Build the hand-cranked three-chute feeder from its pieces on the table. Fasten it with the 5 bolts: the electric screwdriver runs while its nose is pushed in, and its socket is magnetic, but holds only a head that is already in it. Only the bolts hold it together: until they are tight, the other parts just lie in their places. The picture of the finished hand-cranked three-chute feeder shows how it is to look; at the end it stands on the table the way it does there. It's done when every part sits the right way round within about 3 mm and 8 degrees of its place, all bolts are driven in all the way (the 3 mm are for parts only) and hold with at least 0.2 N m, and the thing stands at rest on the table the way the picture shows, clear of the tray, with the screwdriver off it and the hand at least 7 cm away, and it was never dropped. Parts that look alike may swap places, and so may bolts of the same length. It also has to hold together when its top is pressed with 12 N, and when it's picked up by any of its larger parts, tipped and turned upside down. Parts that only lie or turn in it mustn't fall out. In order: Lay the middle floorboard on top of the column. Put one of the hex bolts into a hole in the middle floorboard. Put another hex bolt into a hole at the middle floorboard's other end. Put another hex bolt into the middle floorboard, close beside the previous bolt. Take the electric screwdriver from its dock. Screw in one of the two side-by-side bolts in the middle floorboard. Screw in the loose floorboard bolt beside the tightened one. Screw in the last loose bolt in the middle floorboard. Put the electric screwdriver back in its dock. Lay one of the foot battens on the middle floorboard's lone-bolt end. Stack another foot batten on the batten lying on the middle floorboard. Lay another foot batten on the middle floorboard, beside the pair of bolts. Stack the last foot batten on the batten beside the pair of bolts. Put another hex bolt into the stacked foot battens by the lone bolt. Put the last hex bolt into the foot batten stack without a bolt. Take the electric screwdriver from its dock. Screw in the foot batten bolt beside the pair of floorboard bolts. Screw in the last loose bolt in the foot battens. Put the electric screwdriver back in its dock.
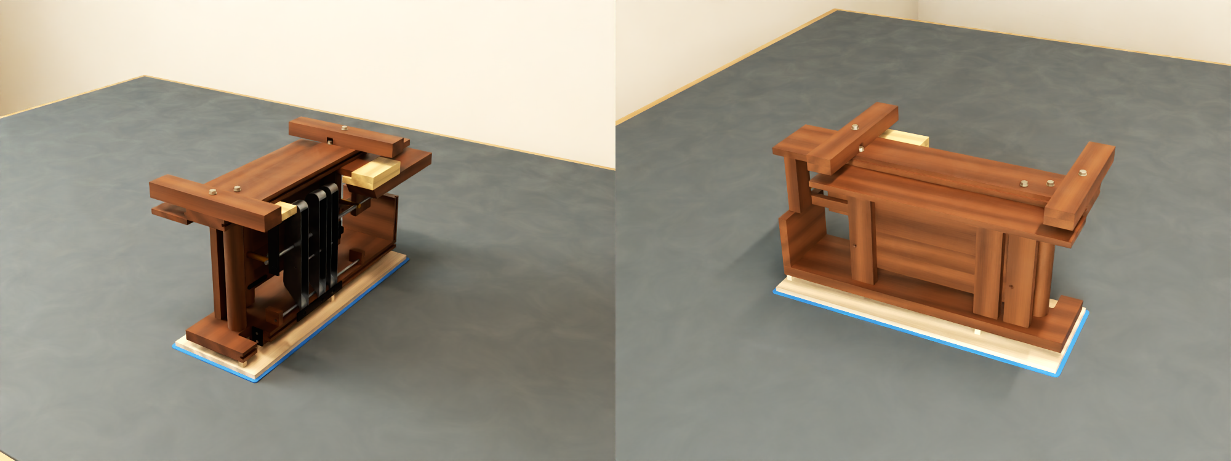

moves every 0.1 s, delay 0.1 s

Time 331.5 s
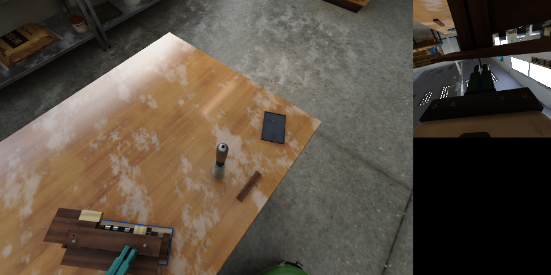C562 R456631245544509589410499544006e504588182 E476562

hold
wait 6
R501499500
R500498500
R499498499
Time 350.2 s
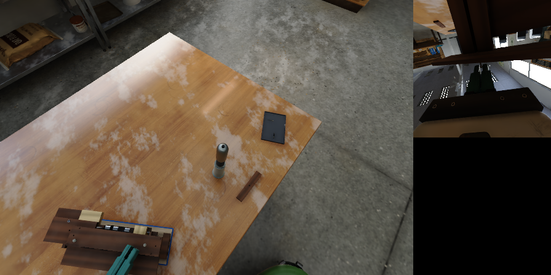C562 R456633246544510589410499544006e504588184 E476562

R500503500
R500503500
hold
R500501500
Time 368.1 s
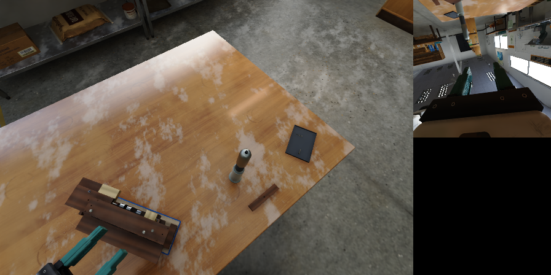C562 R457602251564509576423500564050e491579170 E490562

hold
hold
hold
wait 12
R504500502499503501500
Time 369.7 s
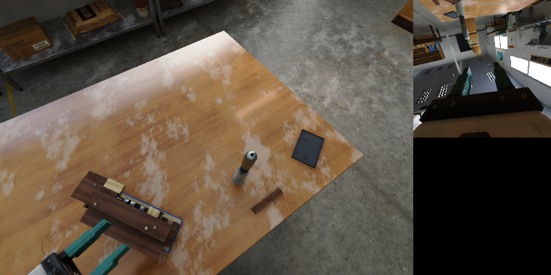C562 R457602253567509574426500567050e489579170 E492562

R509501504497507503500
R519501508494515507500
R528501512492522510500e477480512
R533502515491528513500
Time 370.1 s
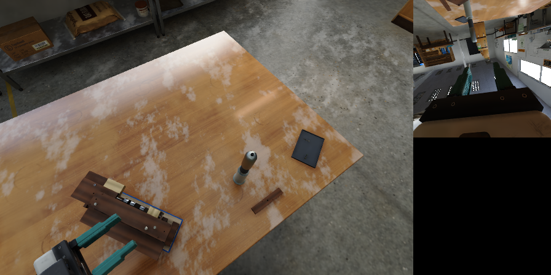C562 R463603255576519562437500578050e486577172 E492562

R535503515491532516500
R536503516493533518500e471472530
R535502517495533519500
R535502517498533519500
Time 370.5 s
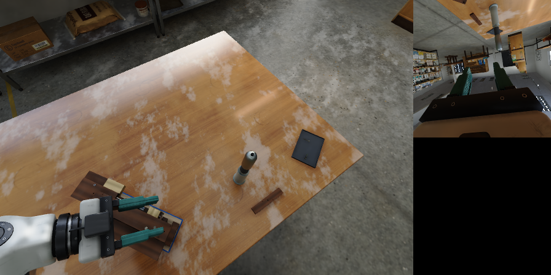C562 R476604261588540525473500596050e474566182 E492562

R534502517500533519500e479476539
R532502517503533519500
R530501518505533519500
R530501520507533518500e489478546
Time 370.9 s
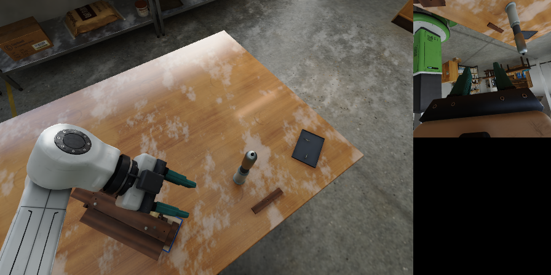C562 R492605269571567480528499596050e465555198 E492562

R529501521509533517500
R529501522511533516500
R530501523513533514500e499484545
R531500524515533512500
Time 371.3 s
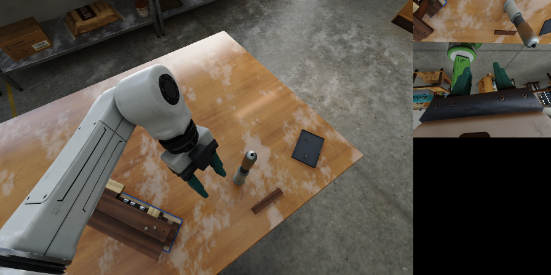C562 R505606278537585464570500571050e462548218 E492562

R530501526517533510500
R531501528518532508500e506490540
R532501528518532506500
R532499527518532504500
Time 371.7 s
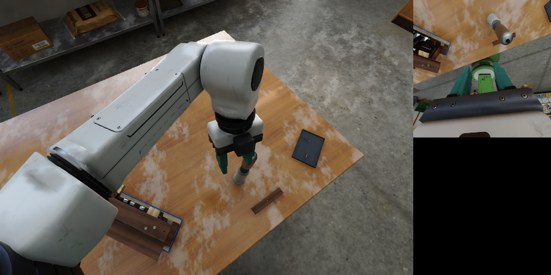C562 R518606290508597475596499529050e463541237 E492562

R531499525518530502500
R526505520514524500500
R519512515510516499500
R510516509506509499500e504507504
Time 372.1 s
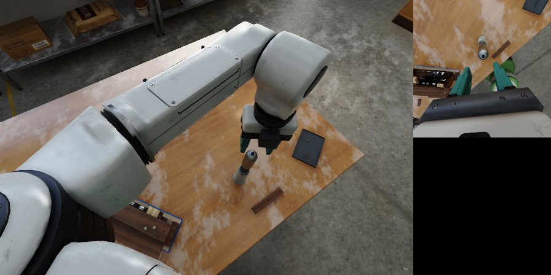C562 R530607300500600497599500490050e467540248 E492562

R504516503
R500511500
R500505500
R500500500
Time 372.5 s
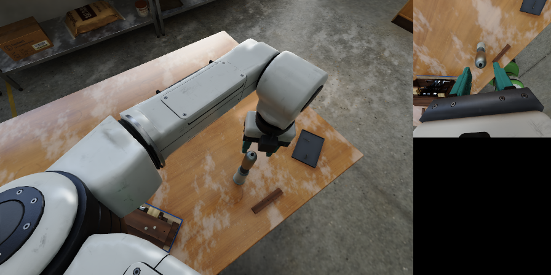C562 R532613301500600500599500484050e468544249 E492562

hold
hold
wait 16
R499506499
R497515499
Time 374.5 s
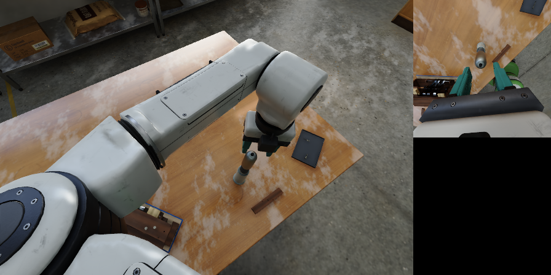C562 R532613301500600500599500485050e468544249 E492562

R497521499
R498522500
R499525500
R499531501
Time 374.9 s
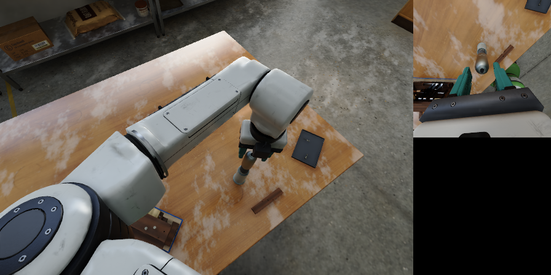C562 R531622301501600500599500485050e469549248 E492562

R500533500
R500531500
R500525500
R500518500
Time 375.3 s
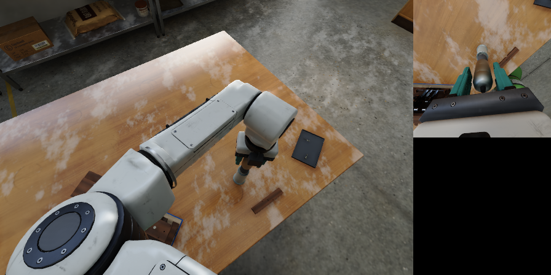C562 R531635301500600500599500485050e471556247 E492562

R500511500
R500505500
hold
R500500500
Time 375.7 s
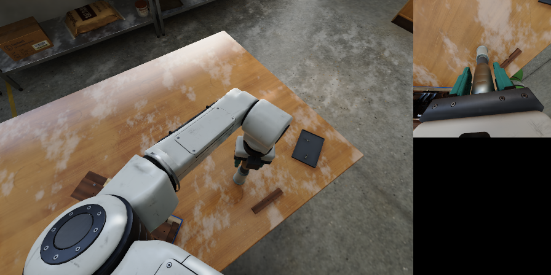C562 R531640301500600500599500485050e472559247 E492562

R500500500500500500460
R500500500500500500460
R500500500500500500460
R500500500500500500460
R500500500500500500461
hold
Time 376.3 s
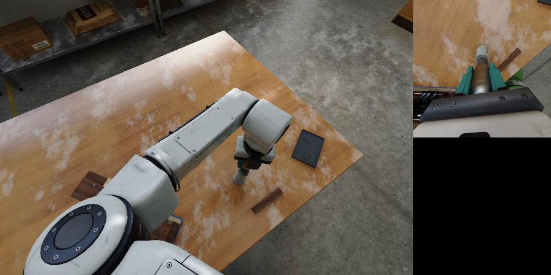C562 R531640301501600500599499485034e472559247 E492562

hold
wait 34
R500495500
R500489500
R500478499
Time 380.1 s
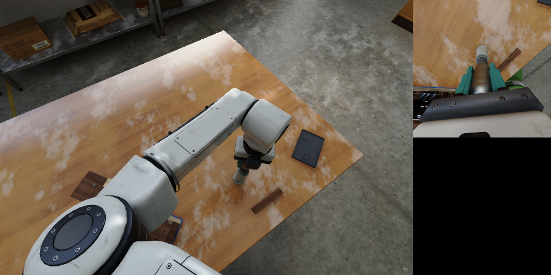C562 R531640301501600500599499485034e472559247 E492562

R501468499
R501461500
R500458500500499500500
R494458497500496500500
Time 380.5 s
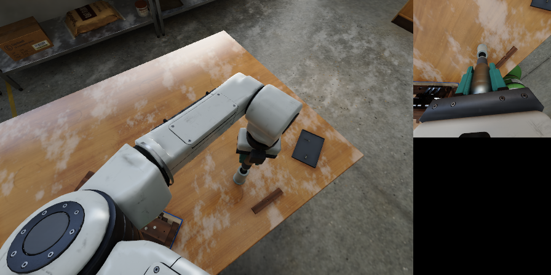C562 R531628301500600500599500485034e470552247 E492562

R488459493500492500500
R481465488500487500500
R476472484500483500500
R473480481500481500500
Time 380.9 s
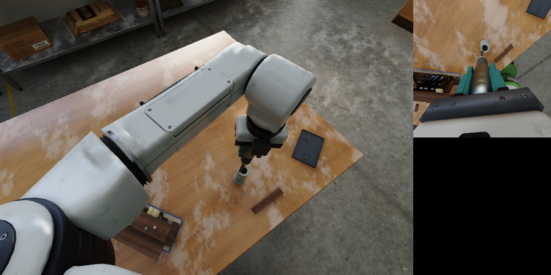C562 R526611298500600500600500496034e465544242 E492562

R472485480500481500500e490489465
R472488481500481500500
R472488481500481500500
R472489480500480500500
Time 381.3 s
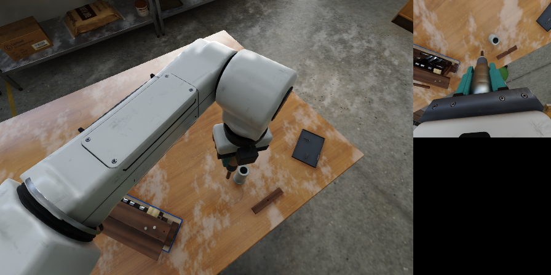C562 R514604290501600501597499524034e461539227 E492562

R472490479499480500500
R472489480499481501500
R471488481500481501500
R471488480500480500500
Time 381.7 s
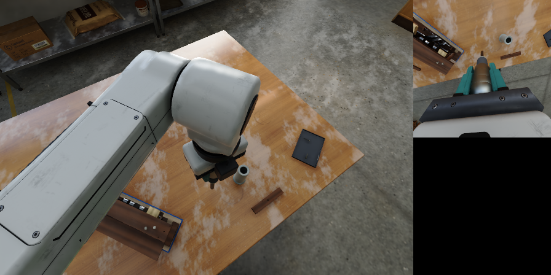C562 R502599282500600500586500551034e460537211 E492562

R472488480500480500500e503491465
R473488481500481500500
R472488480500481501500
R472488480500480500500
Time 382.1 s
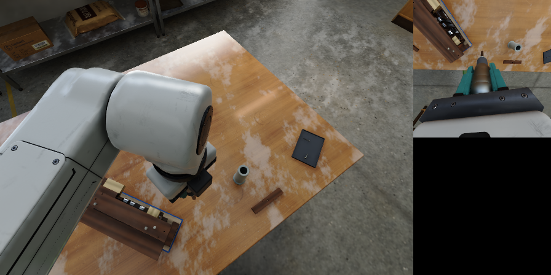C562 R490595273500600501568499574034e461534196 E492562

R472488480500480500500
R472488480500480500500e508491474
R472488480500481501500
R474490482500482501500
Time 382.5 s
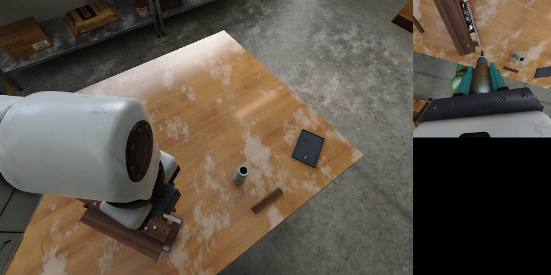C562 R478591265500600501543500590034e464532183 E492562

R477493483500482500500
R484500486499486500500
R492510490499491500500
R499515495500495500500
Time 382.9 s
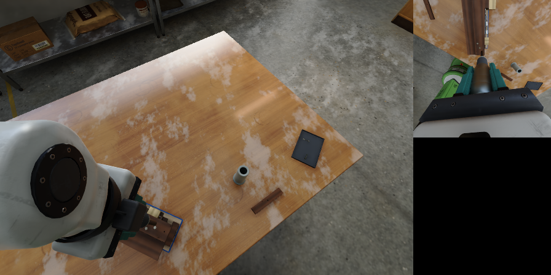C562 R469589258500600501521500598034e467531175 E492562

R503513498
R503507500
R501502500
hold
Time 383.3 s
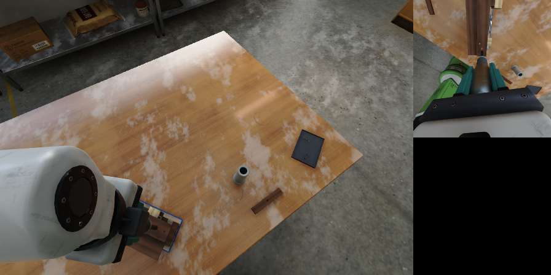C562 R468595256500600500515500599034e468534174 E492562

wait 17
R500500500
R498503500
R496507500e499500501
R495508501
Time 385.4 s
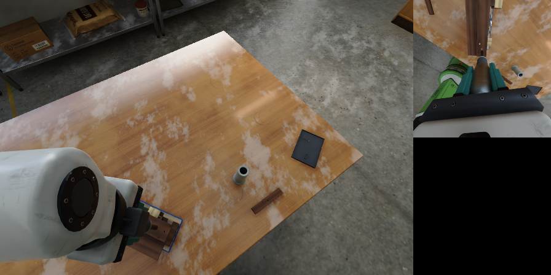C562 R468596256500600500515500599034e468535174 E492562

R496507501
R498504501
hold
R500500500
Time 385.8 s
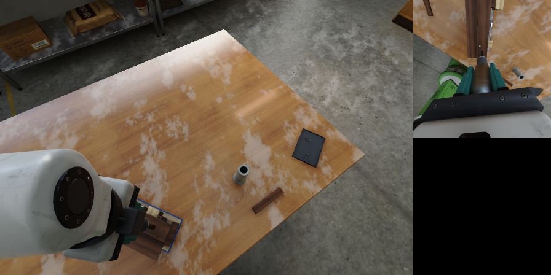C562 R466597257500600500515500599034e468534174 E492562

R500500499
hold
hold
R501500500
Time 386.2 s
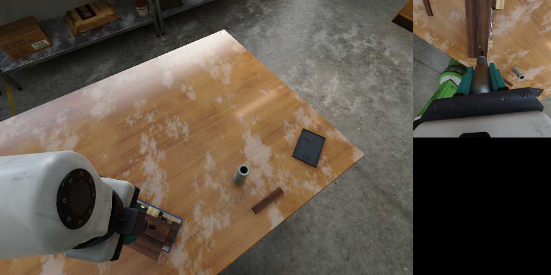C562 R466598257500600500515500599034e468534174 E492562

hold
hold
R500499499
hold
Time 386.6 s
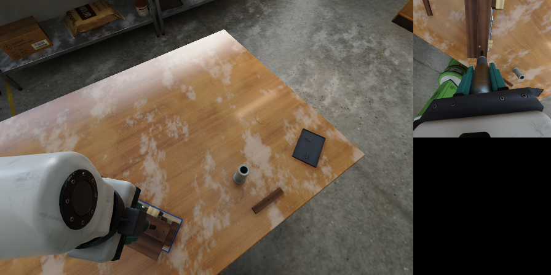C562 R466598257500600500515500599034e468534174 E492562

hold
hold
hold
hold
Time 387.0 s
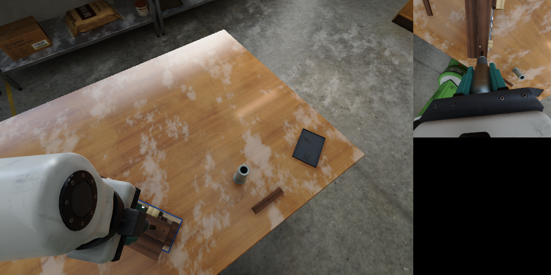C562 R466598256500600500515500599034e468534174 E492562

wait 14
R500500500
R500502500
R500505500
R500507500
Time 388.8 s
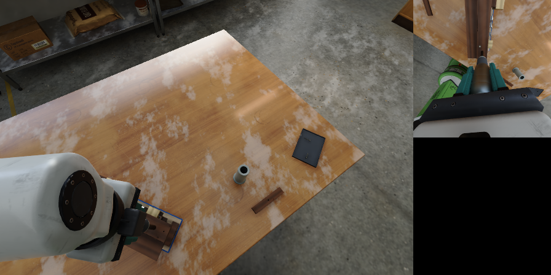C562 R466598256500600500515500599034e468535174 E492562

R500506499
hold
hold
hold
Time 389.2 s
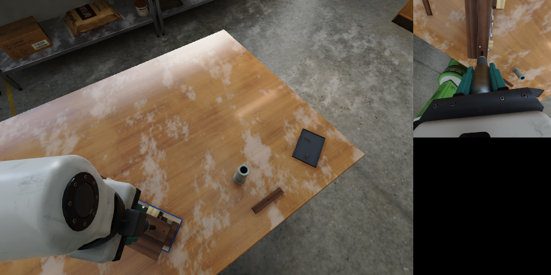C562 R466599256500600500515500599034e468535174 E492562

R501504500
hold
R500504500
hold
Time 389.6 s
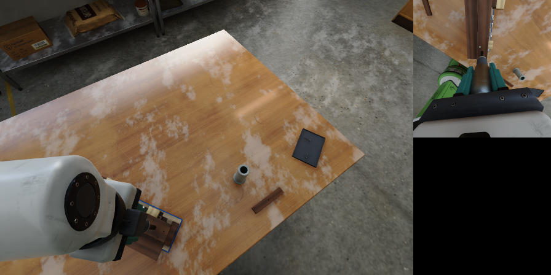C562 R466599256499600500515500599034e468535174 E492562

R500504500
hold
R501504499
hold
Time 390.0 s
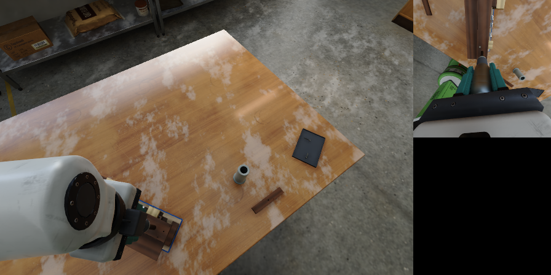C562 R466600257500600500515500599034e468536174 E492562

hold
R500504500
hold
R500504500
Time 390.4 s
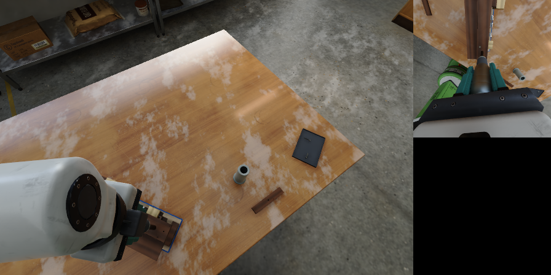C562 R466600256500600500515500599034e468536174 E492562

hold
R501505499
hold
hold
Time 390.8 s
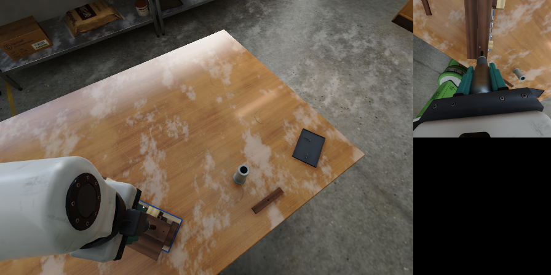C562 R466600256500600500515500599034e468536174 E492562

R500504500
hold
hold
hold
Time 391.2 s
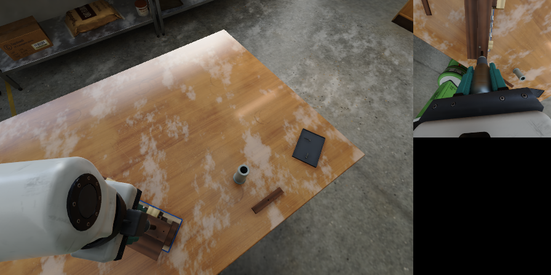C562 R466600256500600500515500599034e468536174 E492562

R501505499
hold
hold
R500504500
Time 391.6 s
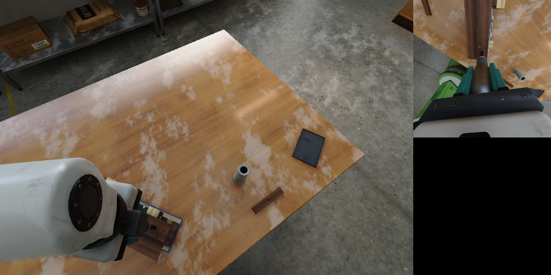C562 R466600256499600500515500599034e468536174 E492562

hold
hold
hold
R501505499
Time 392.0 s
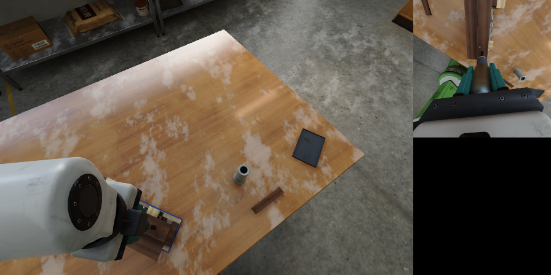C562 R466601256500600500515500599034e468536174 E492562

hold
hold
R500504500
hold
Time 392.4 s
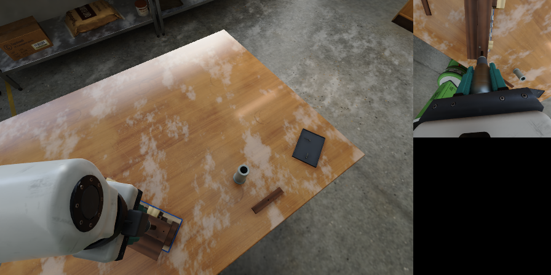C562 R466601256499600500515500599034e468536174 E492562

hold
R501505499
hold
hold
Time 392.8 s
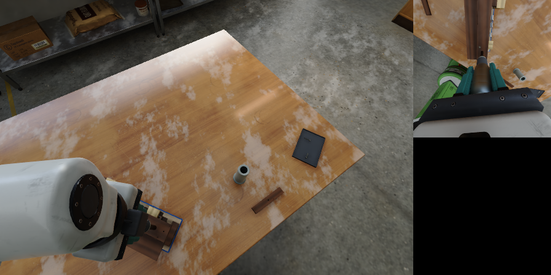C562 R466601256500600500515500599034e468537174 E492562

R500504500
hold
hold
R500505499
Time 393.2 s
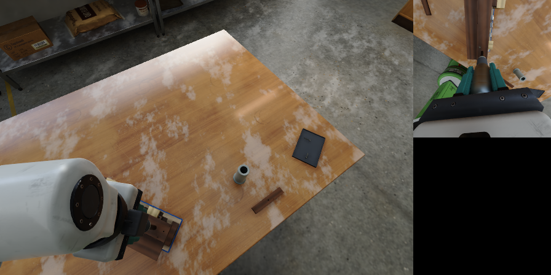C562 R466601256500600500515500599034e468537174 E492562

hold
hold
hold
hold
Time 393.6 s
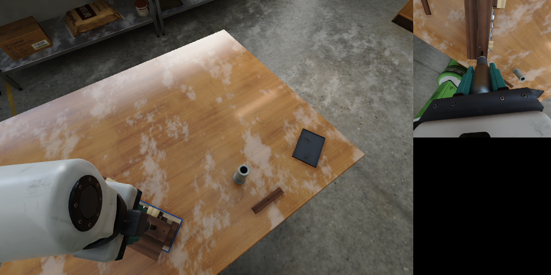C562 R466601256500600500515500599034e468537174 E492562

hold
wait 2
Re523595508
hold
hold
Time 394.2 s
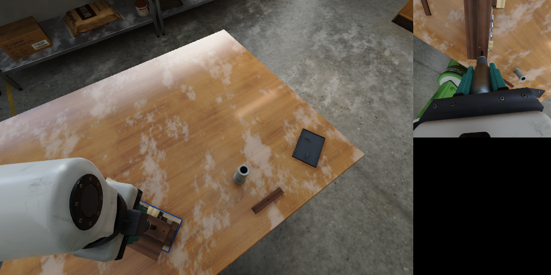C561 R466601257499600500516500599034e469544175 E492562

R500505498
hold
hold
R500503500
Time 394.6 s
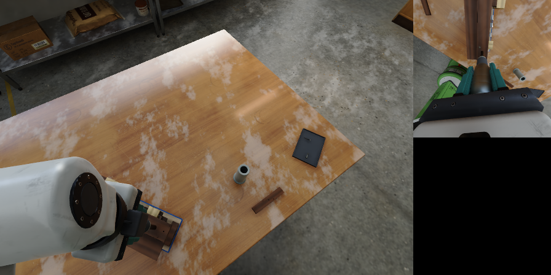C561 R466601256500600501515499599034e474560176 E492562

R500498499e498492499
R500493499e496486498
R501491499e495484498
R501489499e494483499
